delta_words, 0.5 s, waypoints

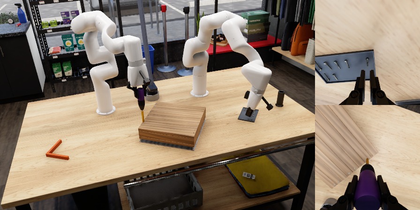R -130 670 1338, 5 99 -9, -86 0 -52, 36. L 483 890 1448, -17 98 12, -55 0 -83, 9. Camera 946, -3 49 87, 100 6 0

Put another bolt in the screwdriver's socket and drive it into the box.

R left 1 down 6 away 1 tipaway 0 close 36 L open 1
